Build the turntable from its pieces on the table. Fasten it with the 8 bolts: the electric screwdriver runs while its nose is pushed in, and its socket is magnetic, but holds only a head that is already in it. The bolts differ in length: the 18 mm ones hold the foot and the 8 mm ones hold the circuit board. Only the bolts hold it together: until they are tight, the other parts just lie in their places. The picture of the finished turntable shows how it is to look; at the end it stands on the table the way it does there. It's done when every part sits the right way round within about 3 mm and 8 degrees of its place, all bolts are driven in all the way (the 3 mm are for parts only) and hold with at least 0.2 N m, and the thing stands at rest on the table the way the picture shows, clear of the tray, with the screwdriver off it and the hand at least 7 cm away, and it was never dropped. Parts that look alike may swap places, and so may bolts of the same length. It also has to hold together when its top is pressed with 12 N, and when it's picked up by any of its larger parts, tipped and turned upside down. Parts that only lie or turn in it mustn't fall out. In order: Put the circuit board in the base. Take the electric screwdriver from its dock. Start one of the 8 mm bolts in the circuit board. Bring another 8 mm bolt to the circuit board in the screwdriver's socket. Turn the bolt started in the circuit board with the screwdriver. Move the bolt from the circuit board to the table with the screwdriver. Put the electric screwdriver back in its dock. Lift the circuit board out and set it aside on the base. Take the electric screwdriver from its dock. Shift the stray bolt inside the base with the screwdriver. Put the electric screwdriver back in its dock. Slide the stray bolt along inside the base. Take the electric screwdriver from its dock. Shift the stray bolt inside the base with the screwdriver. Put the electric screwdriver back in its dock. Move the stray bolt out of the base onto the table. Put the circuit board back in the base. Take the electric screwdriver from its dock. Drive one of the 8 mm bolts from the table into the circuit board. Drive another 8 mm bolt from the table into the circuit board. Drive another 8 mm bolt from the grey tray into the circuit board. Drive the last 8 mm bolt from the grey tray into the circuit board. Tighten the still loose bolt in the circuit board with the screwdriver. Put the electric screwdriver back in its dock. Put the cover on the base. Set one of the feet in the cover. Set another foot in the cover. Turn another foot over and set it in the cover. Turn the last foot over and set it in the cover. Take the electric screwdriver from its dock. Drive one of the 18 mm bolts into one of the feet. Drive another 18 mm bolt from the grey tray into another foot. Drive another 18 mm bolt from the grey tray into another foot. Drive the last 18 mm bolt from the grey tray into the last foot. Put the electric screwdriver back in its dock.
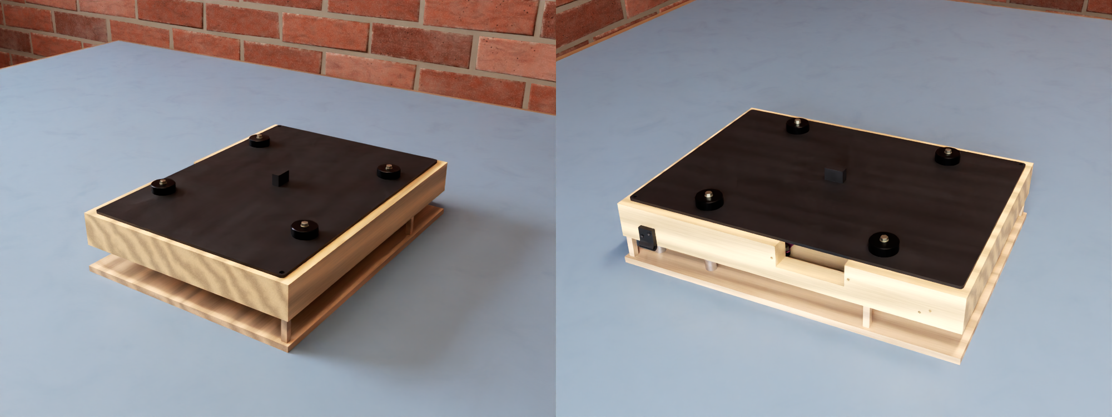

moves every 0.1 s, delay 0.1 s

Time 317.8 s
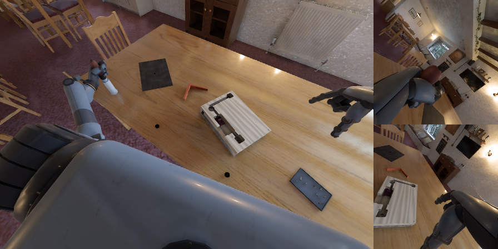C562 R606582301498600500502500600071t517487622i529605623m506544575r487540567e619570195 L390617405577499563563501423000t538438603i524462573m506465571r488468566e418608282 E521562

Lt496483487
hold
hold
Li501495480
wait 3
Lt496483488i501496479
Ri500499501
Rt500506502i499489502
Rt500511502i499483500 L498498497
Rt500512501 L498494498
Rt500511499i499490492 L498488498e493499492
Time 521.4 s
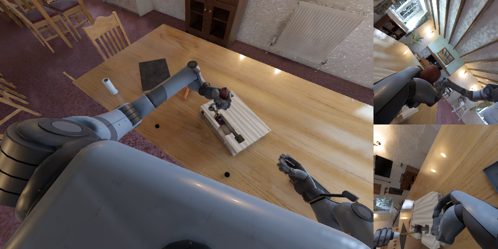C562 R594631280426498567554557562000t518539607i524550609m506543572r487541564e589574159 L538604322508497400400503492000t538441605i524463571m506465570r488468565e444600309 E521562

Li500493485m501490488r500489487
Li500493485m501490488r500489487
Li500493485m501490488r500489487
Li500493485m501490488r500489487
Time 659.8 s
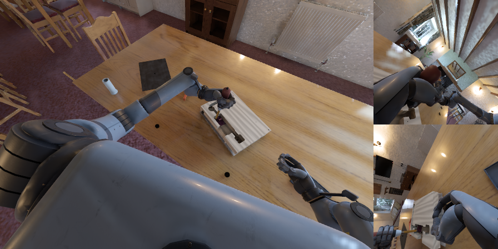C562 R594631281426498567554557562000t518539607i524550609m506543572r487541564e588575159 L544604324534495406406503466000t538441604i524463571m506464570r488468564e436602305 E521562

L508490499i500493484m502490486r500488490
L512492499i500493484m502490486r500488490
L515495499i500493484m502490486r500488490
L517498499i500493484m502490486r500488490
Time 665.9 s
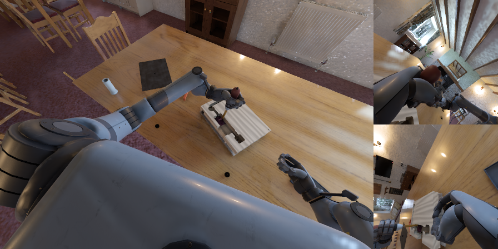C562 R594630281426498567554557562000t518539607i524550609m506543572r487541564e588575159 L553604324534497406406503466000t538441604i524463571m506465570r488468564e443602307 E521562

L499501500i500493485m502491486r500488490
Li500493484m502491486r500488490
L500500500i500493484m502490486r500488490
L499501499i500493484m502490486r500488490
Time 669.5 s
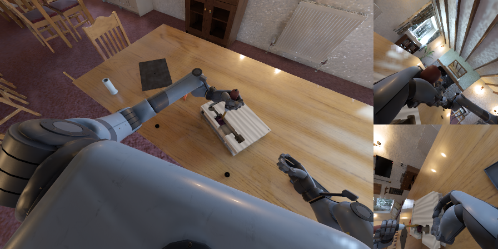C562 R594630281426498567554557562000t518539607i524550609m506543572r487541564e588575159 L553606323534497406406503466000t538441604i524463571m506465570r488468564e443603306 E521562

Li499493485m502490486r500488490
Li499493485m502490486r500488490
Li499493485m502490486r500488490
Li499493484m502490486r500488490
Li499493484m502490486r500488490
Li499493485m502490486r500488490
Li499493485m502490486r500488490
Li499493485m502490486r500488490
Li499493484m502490486r500488490
Li499493484m502490486r500488490
Li499493484m502490486r500488490
Li499493485m502490486r500488490
Li499493485m502490486r500488490
Li499493485m502490486r500488490
Li499493484m502490486r500488490
Li499493484m502490486r500488490
Li499493485m502490486r500488490
Li499493485m502490486r500488490
Li499493485m502490486r500488490
Li499493484m502490486r500488489
Li499493484m502490486r500488489
Li499493485m502490486r500488490
Li499493485m502490486r500488490
Li499493485m502490486r500488490
Li499493484m502490486r500488490
Li499493484m502490486r500488490
Li499493485m502490486r500488490
Li499493485m502490486r500488490
Li499493485m502490486r500488490
Li499493484m502490486r500488490
Li499493484m502490486r500488490
Li499493485m502490486r500488490
Li499493485m502490486r500488490
Li499493485m502490486r500488490
Li499493484m502490486r500488490
Li499493484m502490486r500488490
Li499493485m502490486r500488490
Li499493485m502490486r500488490
Li499493485m502490486r500488490
Li499493484m502490486r500488490
Li499493484m502490486r500488490
Li499493485m502490486r500488490
Li499493485m502490486r500488490
Li499493485m502490486r500488489
Li499493484m502490486r500488489
Li499493484m502490486r500488490
Li499493485m502490486r500488490
Li499493485m502490486r500488490
Li499493485m502490486r500488490
Li499493484m502490486r500488490
Li499493484m502490486r500488490
Li499493485m502490486r500488490
Li499493485m502490486r500488490
Li499493485m502490486r500488490
Li499493484m502490486r500488490
Li499493484m502490486r500488490
Li499493485m502490486r500488490
Li499493485m502490486r500488490
Li499493485m502490486r500488490
Li499493484m502490486r500488490
Li499493484m502490486r500488490
Li499493485m502490486r500488490
L502499501500500501500i499493485m502490486r500488490
L503499502499500502500i499493485m502490486r500488490
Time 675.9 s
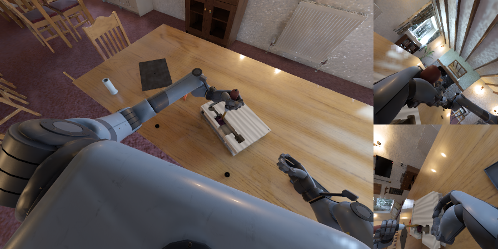C562 R594630281426498567554557562000t518539607i524550609m506543572r487541564e588575159 L553606324534497406406502466000t538441604i524463571m506465570r488468564e444603306 E521562

L504499502499500503500i499493484m502490486r500488490
L504499502499500503500i499493484m502490486r500488490
L504499503499500503500i499493485m502490486r500488490
L503500503499500503500i499493485m502490486r500488490
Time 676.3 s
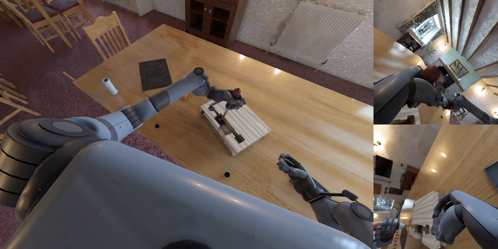C562 R594630281426498567554557562000t518539607i524550609m506543572r487541564e588575159 L555606325534496406406497466000t538441604i524463571m506465570r488468564e445602308 E521562

L503500503499500503500i499493485m502490486r500488490
L504499502500500503500i499493484m502490486r500488490
Li499493484m502490486r500488489
Li499493485m502490486r500488489
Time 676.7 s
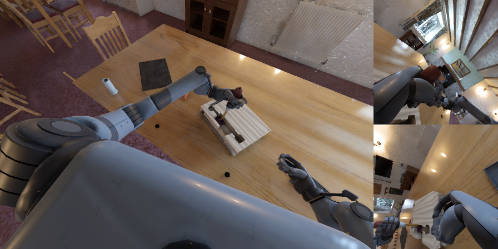C562 R594631281426498567554557562000t518539607i524550609m506543572r487541564e588575159 L557606326534496406406493466000t538441604i524463571m506465570r488468564e446601309 E521562

Li499493485m502490487r500488490
Li499493485m502490487r500488490
Li499493485m502490487r500488490
Li499493484m502490486r500488490
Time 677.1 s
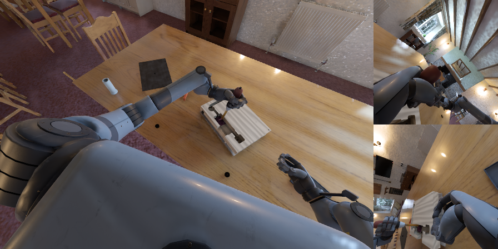C562 R594630281426498567554557562000t518539607i524550609m506543572r487541564e588575159 L557606326534496406406493466000t538441604i524463571m506464570r488468564e446601309 E521562

Li499493484m502490486r500488490
Li499493484m502490486r500488490
Li499493485m502490486r500488490
L500500500500500500500i499493485m502490486r500488490
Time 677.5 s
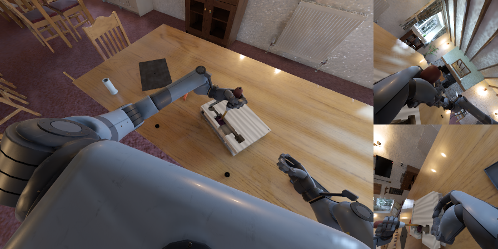C562 R594630281426498567554557562000t518539607i524550609m506543572r487541564e588575159 L556606326534496406406493466000t538441604i524463571m506464570r488468564e446601309 E521562

L501500501499500501500i499493485m502490486r500488490
L502500501i499493484m502490486r500488490
Li499493484m502490486r500488490
Li499493484m502490486r500488490
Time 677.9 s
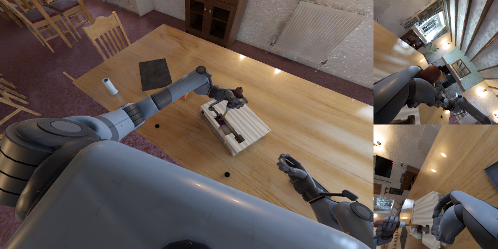C562 R594630281426498567554557562000t518539607i524550609m506543572r487541564e588575159 L557607326535495406406491466000t538441604i524463571m506464570r488468564e446600309 E521562

Li499493485m502490486r500488490
Li499493485m502490486r500488490
Li499493484m502490486r500488490
Li499493484m502490486r500488490
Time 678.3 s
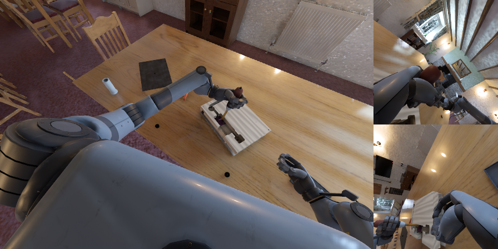C562 R594630281426498567554557562000t518539607i524550609m506543572r487541564e588575159 L557607326535495406406491466000t538441604i524463571m506464570r488468565e446601309 E521562

Li499493484m502490486r500488490
Li499493485m502490486r500488490
L500499500i499493485m502490486r500488490
L501499500500501501500i499493485m502490486r500488490
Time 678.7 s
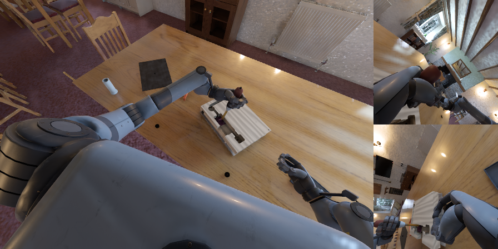C562 R594630281426498567554557562000t518539607i524550609m506543572r487541564e588575159 L557607326535495406406491466000t538441604i524463571m506464570r488468565e446601309 E521562

L501499501500501502500i499493484m502490486r500488490
Li499493484m502490486r500488489
L500499500i499493484m502490486r500488489
Li499493485m502490486r500488490
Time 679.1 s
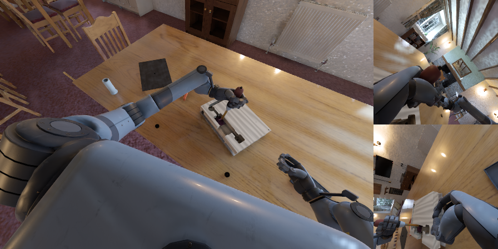C562 R594631281426498567554557562000t518539607i524550609m506543572r487541564e588575159 L557607327534495406406490467000t538441604i524463571m506464570r488468564e447600310 E521562

Li499493485m502490486r500488490
Li499493485m502490486r500488490
Li499493484m502490486r500488490
Li499493484m502490486r500488490
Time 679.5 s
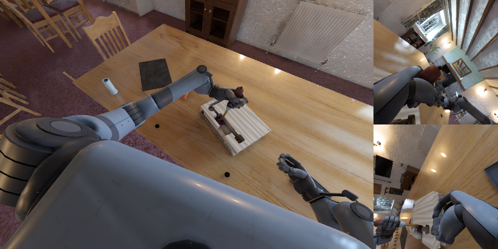C562 R594630281426498567554557562000t518539607i524550609m506543572r487541564e588575159 L557606326534495406406490467000t538441604i524463571m506464570r488468564e447600310 E521562

Li499493484m502490486r500488490
Li499493485m502490486r500488490
L501499500500500501500i499493485m502490486r500488489
L502499500500500502500i499493485m502490486r500488489
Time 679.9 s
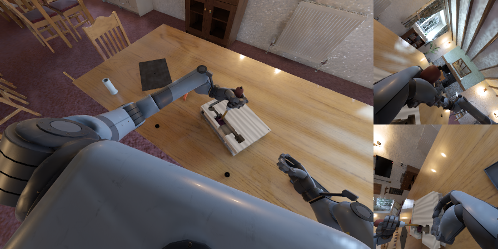C562 R594630281426498567554557562000t518539607i524550609m506543572r487541564e588575159 L558606327534494406406489467000t538441604i524463571m506464570r488468564e447600310 E521562

Li499493484m502490486r500488490
L500499500i499493484m502490486r500488490
Li499493485m502490486r500488490
Li499493485m502490486r500488490
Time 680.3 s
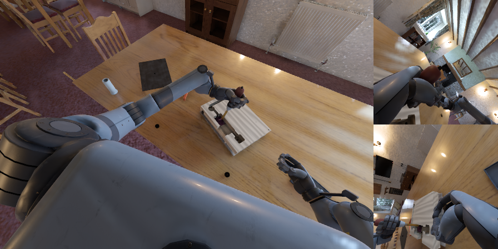C562 R594631281426498567554557562000t518539607i524550609m506543572r487541564e588575159 L558606327534494406406488467000t538441604i524463571m506464570r488468565e447600310 E521562

Li499493485m502490486r500488489
Li499493484m502490486r500488489
Li499493484m502490486r500488489
Li499493485m502490486r500488490
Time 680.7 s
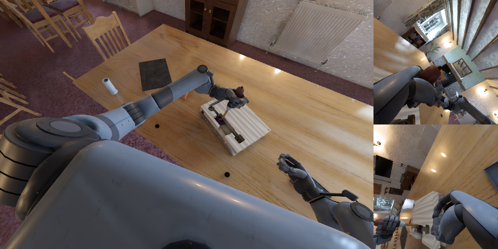C562 R594631281426498567554557562000t518539607i524550609m506543572r487541564e588575159 L558606327534494406406488467000t538441604i524463571m506464570r488468564e447600310 E521562

Li499493485m502490486r500488490
L500499500500499501500i499493485m502490486r500488490
L501499500500499502500i499493484m502490486r500488490
L502500500500500502500i499493484m502490486r500488489
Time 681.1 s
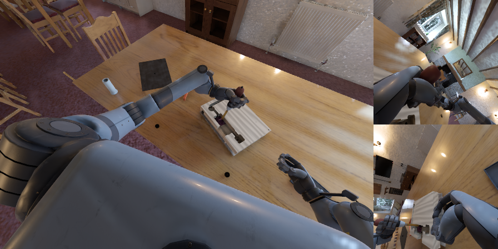C562 R594631281426498567554557562000t518539607i524550609m506543572r487541564e588575159 L558606327535494406407487466000t538441604i524463571m506464570r488468565e447600310 E521562

Li499493485m502490486r500488489
L500499500500500501500i499493485m502490486r500488489
Li499493485m502490486r500488490
Li499493484m502490486r500488490
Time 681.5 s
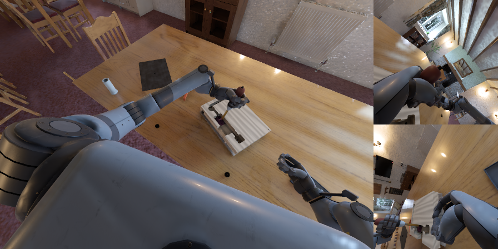C562 R594631281426498567554557562000t518539607i524550609m506543572r487541564e588575159 L559606327534494406407487467000t538441604i524463571m506464570r488468564e447599310 E521562

Li499493484m502490486r500488490
Li499493485m502490486r500488489
L500500500500500501500i499493485m502490486r500488489
Li499493485m502490486r500488489
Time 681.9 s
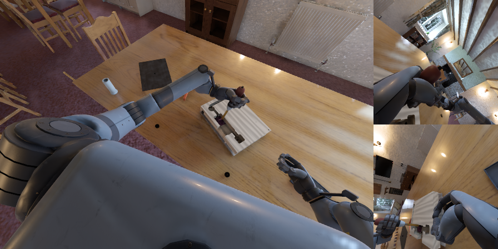C562 R594630281426498567554557562000t518539607i524550609m506543572r487541564e588575159 L559606327534494406407486467000t538441604i524463571m506464570r488468564e447599310 E521562

Li499493484m502490486r500488490
Li499493484m502490486r500488490
L501499500500500501500i499493485m502490486r500488490
L502499501499500502500i499493485m502490486r500488489
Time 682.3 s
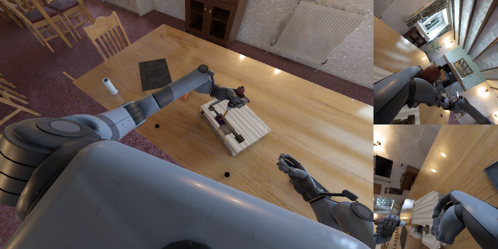C562 R594630281426498567554557562000t518539607i524550609m506543572r487541564e588575159 L559606327534494406407486467000t538441604i524463571m506464570r488468565e448599311 E521562

Li499493485m502490486r500488489
Li499493484m502490486r500488489
Li499493484m502490486r500488489
Li499493485m502490486r500488490
